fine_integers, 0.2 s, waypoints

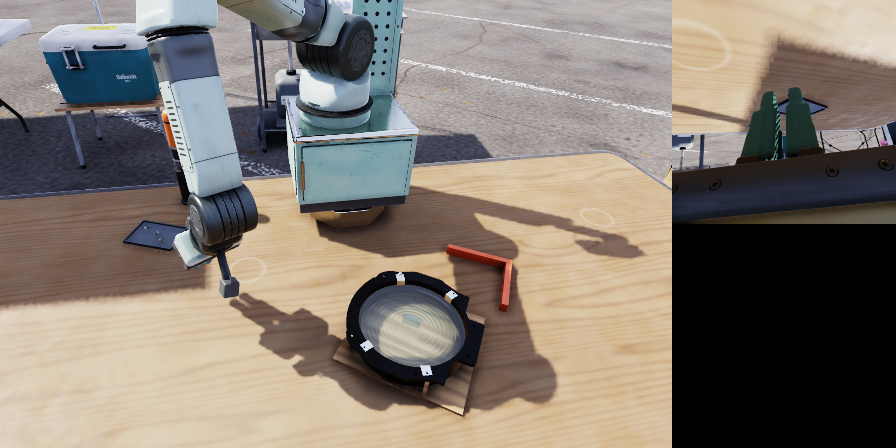R 242 -319 85, -51 -32 -80, 51 -86 1, 11. Camera 814 -186 591, -77 16 -62, 18 98 2
24152,-31947,8506,27212,7406,-9086,1099

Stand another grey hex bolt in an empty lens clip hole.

16978,-37736,7506,26266,8096,-9947,1099
